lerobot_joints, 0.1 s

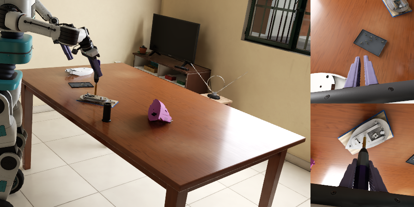R joints 83 27 -95 107 -122 70 -120, 507 -20 172, 41 20 -89, -44 90 0, 29. L joints 27 113 -66 124 -59 19 -48, 349 400 155, 45 -33 -83, -60 -80 0, 11. Torso joints 408. Base. Camera 335 -2084 726, 24 92 -32, 97 -21 12
{"right_j1.pos": 82.7, "right_j2.pos": 27.0, "right_j3.pos": -94.6, "right_j4.pos": 106.9, "right_j5.pos": -122.1, "right_j6.pos": 69.6, "right_j7.pos": -119.7, "right_grip.pos": 23, "left_j1.pos": 27.5, "left_j2.pos": 112.6, "left_j3.pos": -65.9, "left_j4.pos": 124.0, "left_j5.pos": -58.8, "left_j6.pos": 19.4, "left_j7.pos": -48.2, "left_grip.pos": 8, "t1.pos": 407.7, "forward.pos": 0.0, "left.pos": 0.0, "turn_left.pos": 0.0}

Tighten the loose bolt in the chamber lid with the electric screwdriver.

{"right_j1.pos": 82.2, "right_j2.pos": 26.9, "right_j3.pos": -94.9, "right_j4.pos": 106.6, "right_j5.pos": -122.6, "right_j6.pos": 69.2, "right_j7.pos": -119.7, "right_grip.pos": 15, "left_j1.pos": 27.5, "left_j2.pos": 112.6, "left_j3.pos": -65.9, "left_j4.pos": 124.0, "left_j5.pos": -58.8, "left_j6.pos": 19.4, "left_j7.pos": -48.3, "left_grip.pos": 8, "t1.pos": 407.7, "forward.pos": -0.1, "left.pos": 0.0, "turn_left.pos": 0.0}
